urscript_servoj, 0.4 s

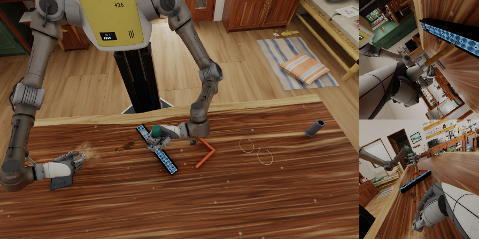R joints 40 33 -23 59 103 -105 -29, 559 -232 87, -77 26 -58, 35 94 -4, 0, tips 18 40 123, 19 62 124, 7 47 80, -11 43 71. L joints 20 33 -15 101 113 -60 -156, 626 95 190, 70 -72 -5, 72 70 4, 0, tips 22 -63 116, 21 -40 74, 6 -39 74, -10 -35 68. Torso joints 765. Base. Camera 954 203 869, -56 4 -83, 11 99 -2
servoj([0.7062, 0.5727, -0.3968, 1.0375, 1.7967, -1.8280, -0.5015]) # right
rq_move(255) # right
set_thumb([0.018, 0.040, 0.123]) # right
set_index([0.019, 0.062, 0.124]) # right
set_middle([0.007, 0.047, 0.080]) # right
set_ring([-0.011, 0.043, 0.071]) # right
servoj([0.3498, 0.5686, -0.2621, 1.7572, 1.9741, -1.0549, -2.7294]) # left
rq_move(255) # left
set_thumb([0.022, -0.063, 0.116]) # left
set_index([0.021, -0.040, 0.074]) # left
set_middle([0.006, -0.039, 0.074]) # left
set_ring([-0.010, -0.035, 0.068]) # left
set_torso([0.765])
set_base([0.000, 0.000, 0.0000])

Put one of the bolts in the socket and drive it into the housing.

servoj([0.8149, 0.5751, -0.5456, 0.9660, 1.7195, -1.8577, -0.7963]) # right
set_thumb([0.018, 0.040, 0.122]) # right
set_ring([-0.011, 0.044, 0.071]) # right
servoj([0.3510, 0.5729, -0.2648, 1.7637, 1.9697, -1.0511, -2.7178]) # left
set_thumb([0.024, -0.071, 0.111]) # left
set_index([0.022, -0.046, 0.060]) # left
set_middle([0.005, -0.050, 0.064]) # left
set_ring([-0.010, -0.044, 0.057]) # left
set_base([0.000, 0.000, 0.0002])
